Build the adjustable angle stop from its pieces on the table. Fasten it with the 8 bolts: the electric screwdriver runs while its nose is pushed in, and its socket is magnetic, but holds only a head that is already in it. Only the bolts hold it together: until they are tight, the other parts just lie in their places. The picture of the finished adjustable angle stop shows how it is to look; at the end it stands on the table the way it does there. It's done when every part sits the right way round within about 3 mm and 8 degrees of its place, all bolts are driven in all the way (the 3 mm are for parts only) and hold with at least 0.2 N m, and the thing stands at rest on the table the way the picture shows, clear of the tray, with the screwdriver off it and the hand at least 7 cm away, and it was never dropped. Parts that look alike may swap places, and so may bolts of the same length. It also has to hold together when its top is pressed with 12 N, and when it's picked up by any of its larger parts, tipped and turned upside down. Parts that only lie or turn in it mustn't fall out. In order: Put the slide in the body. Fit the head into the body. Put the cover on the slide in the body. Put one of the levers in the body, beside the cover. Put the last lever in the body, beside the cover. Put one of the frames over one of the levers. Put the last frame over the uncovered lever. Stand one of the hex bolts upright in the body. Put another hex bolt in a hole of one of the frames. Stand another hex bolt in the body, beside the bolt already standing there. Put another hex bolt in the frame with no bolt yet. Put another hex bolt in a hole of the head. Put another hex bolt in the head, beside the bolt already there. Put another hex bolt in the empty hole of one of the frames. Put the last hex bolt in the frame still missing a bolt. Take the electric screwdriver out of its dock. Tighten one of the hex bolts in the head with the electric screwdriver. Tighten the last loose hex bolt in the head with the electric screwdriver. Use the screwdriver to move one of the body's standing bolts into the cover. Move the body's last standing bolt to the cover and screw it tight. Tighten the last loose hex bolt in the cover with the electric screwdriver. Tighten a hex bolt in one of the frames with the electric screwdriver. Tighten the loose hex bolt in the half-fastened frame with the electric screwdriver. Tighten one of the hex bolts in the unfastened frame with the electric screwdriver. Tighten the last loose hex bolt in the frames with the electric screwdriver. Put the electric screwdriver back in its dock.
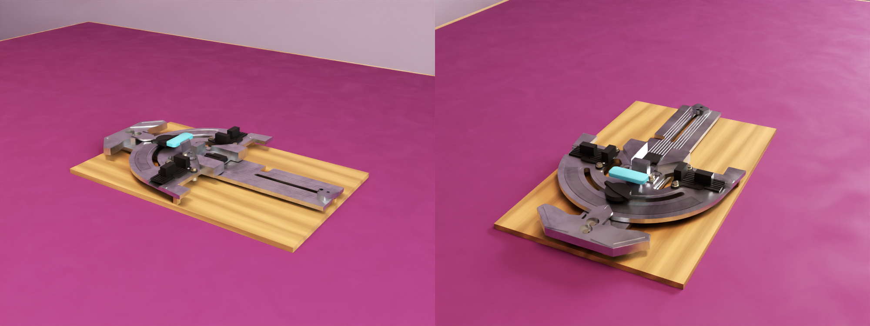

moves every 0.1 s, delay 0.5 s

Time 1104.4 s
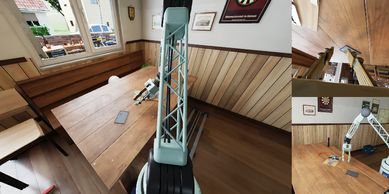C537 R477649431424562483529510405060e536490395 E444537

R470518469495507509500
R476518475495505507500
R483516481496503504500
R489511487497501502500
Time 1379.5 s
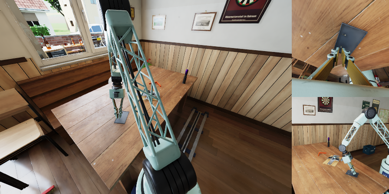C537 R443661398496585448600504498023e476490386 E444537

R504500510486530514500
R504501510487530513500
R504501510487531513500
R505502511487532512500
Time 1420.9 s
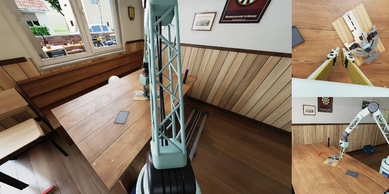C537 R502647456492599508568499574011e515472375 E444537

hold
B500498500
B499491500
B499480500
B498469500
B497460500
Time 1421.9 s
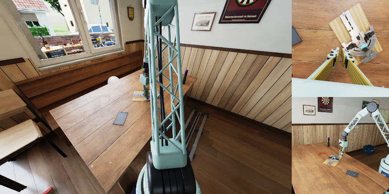C537 R502647456492599508568499574011e516472375 E444537

B496437500
B496438500
B496440500
B496444499
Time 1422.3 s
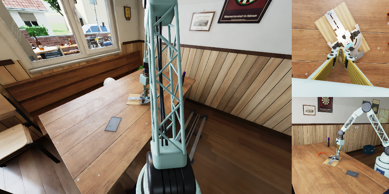C537 R502647456492599507568500574011e513472372 E444537

B497450499
B498457500
B498465500
B498474500
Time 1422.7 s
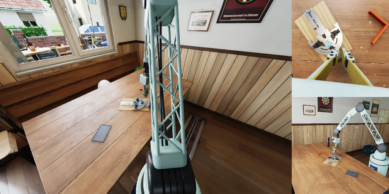C537 R502647456492599507568500574011e516472375 E444537

B499484500
hold
hold
hold
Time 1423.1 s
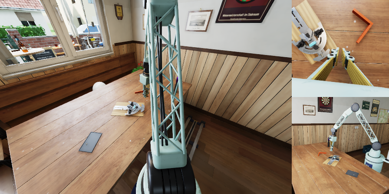C537 R502647456492599507568500574011e515473375 E444537

hold
hold
hold
hold
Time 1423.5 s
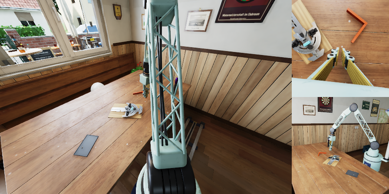C537 R502647457492599507568500574011e516473376 E444537

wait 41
R498500497
R493500493499501500500
R486500486496502501500
R478500477493504502500
R470500470491505502540
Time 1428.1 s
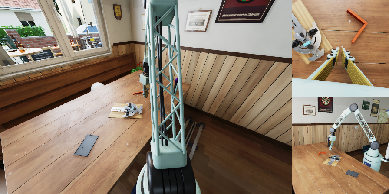C537 R502647457492599507568500574011e515472375 E444537

R465500465489507503540
R464501462488508503540
R464500460487508503540
R465500460486508502500
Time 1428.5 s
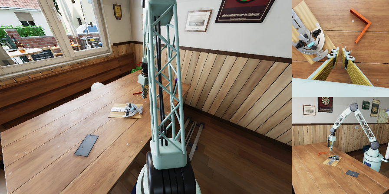C537 R496647450491600502570505571011e512472374 E444537

R467500462485508502500
R467501463485507502500
R465502464485507502500
R464502464484507501500
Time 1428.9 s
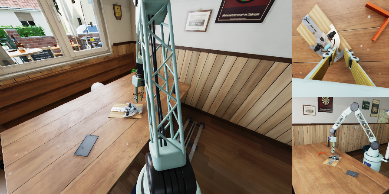C537 R481647434488599489578516561049e505471372 E444537

R465501464484506500500
R467500464484505500500
R467500463484506499500
R466501463484506498500
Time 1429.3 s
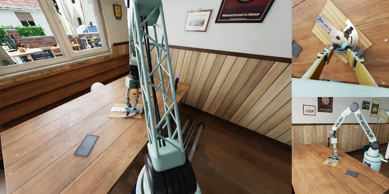C537 R465647416486594469585528546060e498473373 E444537

R465503463484505498500
R465504463484504497500
R465506463484504497500
R464507463484504496500
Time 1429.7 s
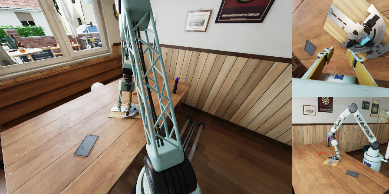C537 R452647402486587454588532534060e488478376 E444537

R465507465484504495500
R464507465484504494500
R464506464484503494500
R464506463484502494500
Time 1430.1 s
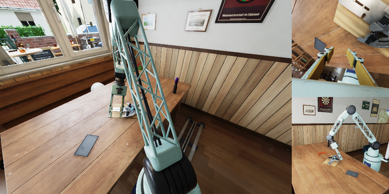C537 R437649385488577437592532521060e475485380 E444537

R465507463484502493500
R465509464485502492500
R464511463485502491500
R465513465486501491500
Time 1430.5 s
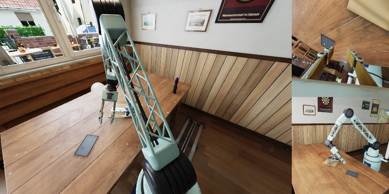C537 R422652370493563423596524511060e459497384 E444537

R469515468487501492500
R474514473489501494500
R480513479492500496500
R486510485495500497500
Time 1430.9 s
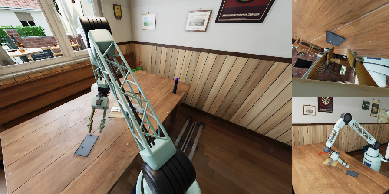C537 R407655354500546411599512507060e440512385 E444537

R490508491497501498500
R494505494498501500500
hold
hold
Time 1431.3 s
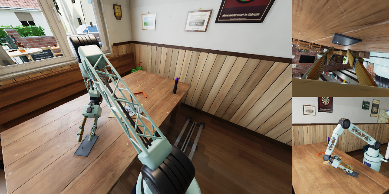C537 R395661342507532406600502508060e425527384 E444537

R500500501500501500500
hold
hold
hold
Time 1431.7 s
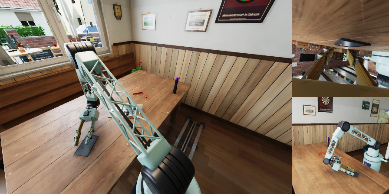C537 R392663339508529405600500509060e421531383 E444537

hold
hold
hold
hold
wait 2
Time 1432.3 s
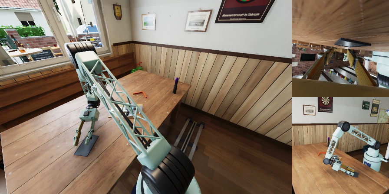C537 R392663339507529405600500508060e421531384 E444537

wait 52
R500500499500500500460
R500502498500499500460
R500504497500498500460
R500503498500499500460
R501502498500499500469
R501503497
R500505496500499500500
R500505498500499500500
R500505499
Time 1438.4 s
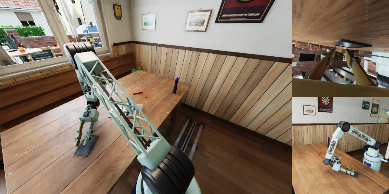C537 R392664338509529405600500509029e420532383 E444537

R500504500
R500504500
R500503500
R500502500
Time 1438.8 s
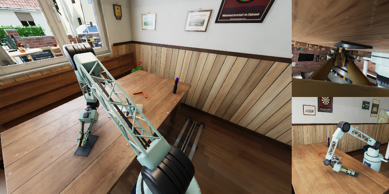C537 R393666337510529405599500511012e419534383 E444537

R500502500
hold
hold
hold
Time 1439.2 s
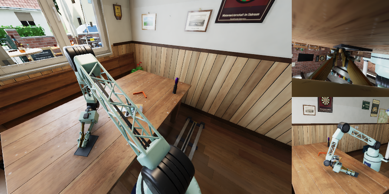C537 R393668337510529405599500511012e418535383 E444537

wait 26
R500501500501500500494
R500501500501500500494
R500500500501500500494
R500499500
hold
R500501500
hold
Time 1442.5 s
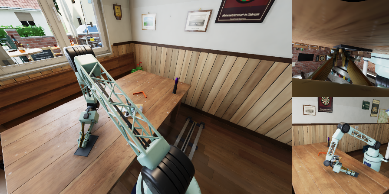C537 R393667337510529405599500511008e418535383 E444537

hold
hold
hold
hold
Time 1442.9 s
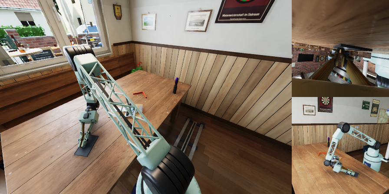C537 R393667337510530405599500511006e419535383 E444537

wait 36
R500499500
R499493500
R501487502501499502500
R508481511505499508500
R516480522509498514500
R525483532513498518500
R528491537514497519500
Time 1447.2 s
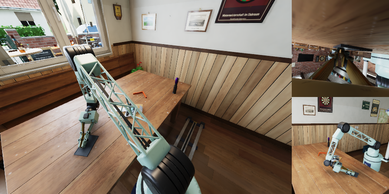C537 R393666337510529405599500511006e419534383 E444537

R530493541515496518500
R529495542516495517500
R530496540517493516500
R529498538517492515500
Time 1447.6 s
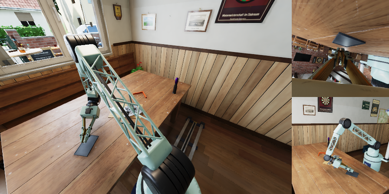C537 R399659345505542409597518514006e431518382 E444537

R530498537517491513500
R531497537518491512500
R531497537518490512500
R531497537518489511500
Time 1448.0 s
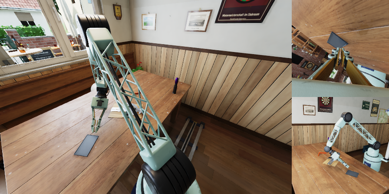C537 R414656365494563422587542527006e450502383 E444537

R531497539518489509500
R531497541518488508500
R531500541518487507500
R530502541519487506500
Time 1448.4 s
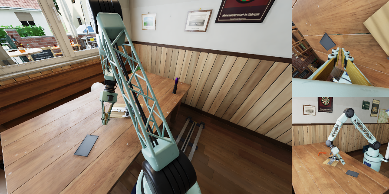C537 R427655381488578438572550549006e465490380 E444537

R531500541519486505500
R533498541518486503500
R531498541518485502500
R529499539518485501500
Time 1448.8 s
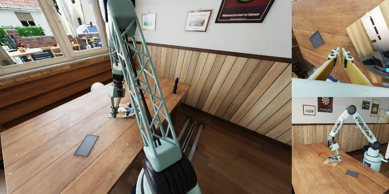C537 R439654396485588454557546569006e479481377 E444537

R529500537518485500500
R529500535517485500500
R526501530515486499500
R522502525512488498500
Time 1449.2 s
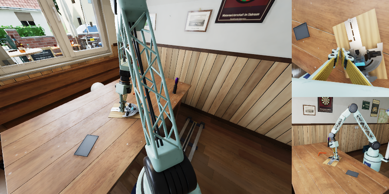C537 R454654416484596476534528590006e489476374 E444537

R515505518509490497500
R510509513506493497500
R504512506504496498500
R501511502
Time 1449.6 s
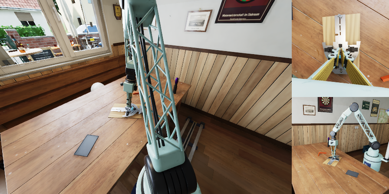C537 R466654430485599494513508599006e496473372 E444537

hold
hold
R500500500
hold
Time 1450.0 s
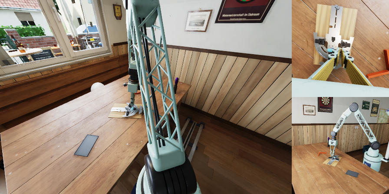C537 R470657435487599500504501600006e498474374 E444537

hold
hold
hold
hold
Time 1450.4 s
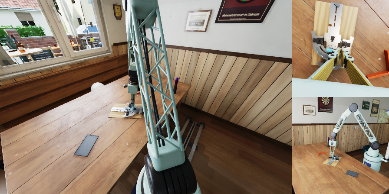C537 R470659435488599501504500600006e497474375 E444537

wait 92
R500501500
R500503500
R500504500500500501500
hold
hold
hold
hold
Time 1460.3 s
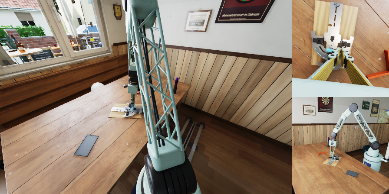C537 R470659435488599501504500600006e497475375 E444537

hold
hold
hold
hold
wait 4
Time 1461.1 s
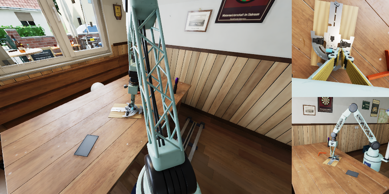C537 R470660435487599501504500600006e497475376 E444537

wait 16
R500500500501500499500
hold
hold
hold
hold
hold
hold
hold
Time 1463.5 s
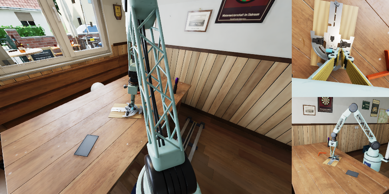C537 R470660435488599502504499600006e497475375 E444537

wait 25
R500501500
R500503500
R500504500
R500503500
R500503500
hold
hold
hold
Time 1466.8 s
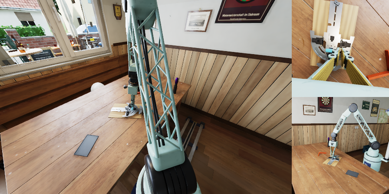C537 R470661435488599502504499600006e496476376 E444537

hold
hold
hold
hold
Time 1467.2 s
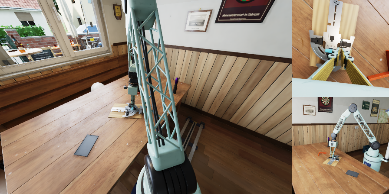C537 R470662435488599502504499600006e496476377 E444537

hold
hold
R500500500500500500504
hold
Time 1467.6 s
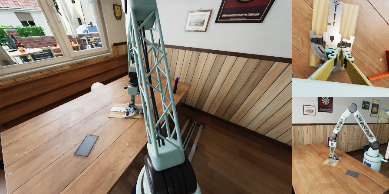C537 R470662435488599502504499600006e496476377 E444537

hold
hold
hold
hold
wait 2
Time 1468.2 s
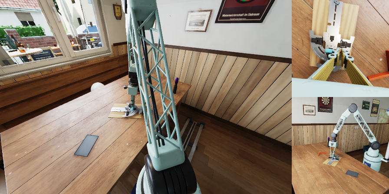C537 R470662435488599502504499600011e496476377 E444537

hold
hold
hold
hold
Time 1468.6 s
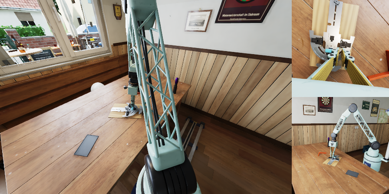C537 R470662435488599502504499600010e496476377 E444537

hold
hold
hold
hold
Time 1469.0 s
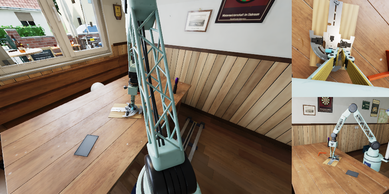C537 R470662435488599502504499600010e496476377 E444537

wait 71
R500499500
R500494500
R501486500
R506476503501501500500
R511469507502502501540
R517464511502503501540
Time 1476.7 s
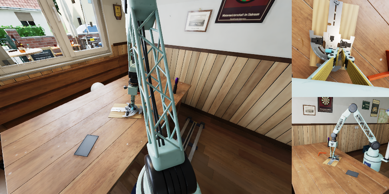C537 R470662435488599502504499600010e496476376 E444537

R522462514502504501540
R527463517502505500540
R529464518501506500539
R532467518501506500500
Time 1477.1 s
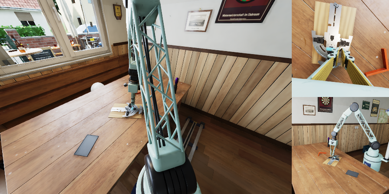C537 R473652437487599504505497600010e500470370 E444537

R536468518501506499500
R537471519501506499500
R538473521501506499500
R539475522501506498500
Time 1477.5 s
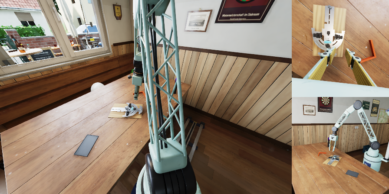C537 R484636443486599507513494599051e509463361 E444537

R539478523500506498500
R540481522500507498500
R542483520500507498500
R543485521500507498500
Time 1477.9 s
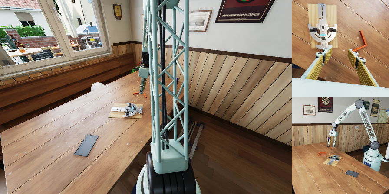C537 R499622452487599510522493597070e517460356 E444537

R545487523500506497500
R544489525499506497500
R542489526499506497500
R542490526499506497500
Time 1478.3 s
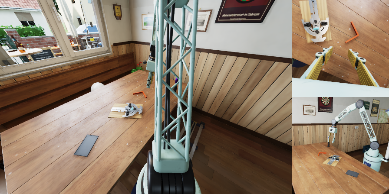C537 R517613461489599511531493595070e525460356 E444537

R543491525499506497500
R545494526499506497500
R546498526499506497500
R546501525499506497500
